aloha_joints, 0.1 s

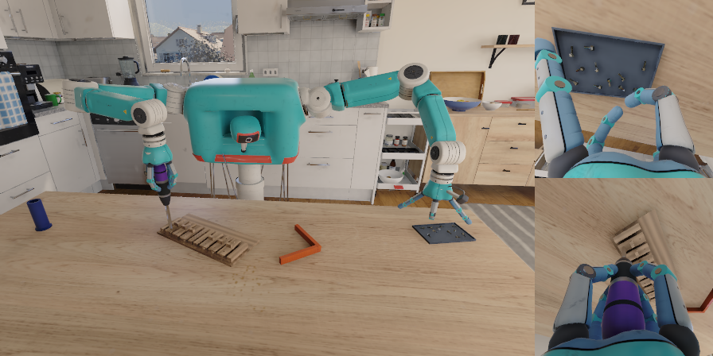R joints 89 58 -78 116 97 -83 -5, 402 -183 178, -2 0 -100, 17 98 0, 29, tips 0 -20 123, 20 0 122, 0 22 122, -22 0 122. L joints 29 107 -66 95 -72 51 -32, 290 642 47, 0 0 -100, 90 -43 0, 9, tips 0 11 111, 96 0 109, 0 -11 111, -95 0 110. Torso joints 403. Base. Camera 1140 234 535, -91 -12 -40, -13 99 -2
[0.508, 1.869, -1.158, 1.657, -1.256, 0.888, -0.566, 0.07, 0.000, 0.011, 0.111, 0.096, 0.000, 0.109, 0.000, -0.011, 0.111, -0.095, 0.000, 0.110, 1.552, 1.020, -1.368, 2.024, 1.694, -1.454, -0.082, 0.23, 0.000, -0.020, 0.123, 0.020, 0.000, 0.122, 0.000, 0.022, 0.122, -0.022, 0.000, 0.122, 0.403, 0.000, 0.000, 0.000]

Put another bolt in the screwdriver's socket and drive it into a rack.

[0.498, 1.846, -1.163, 1.646, -1.270, 0.872, -0.586, 0.07, 0.000, 0.011, 0.111, 0.096, 0.000, 0.108, 0.000, -0.012, 0.111, -0.097, 0.000, 0.108, 1.553, 1.020, -1.368, 2.023, 1.695, -1.455, -0.082, 0.11, -0.002, 0.001, 0.112, -0.002, 0.001, 0.110, -0.009, -0.010, 0.101, 0.011, 0.001, 0.101, 0.403, 0.000, 0.000, -0.001]
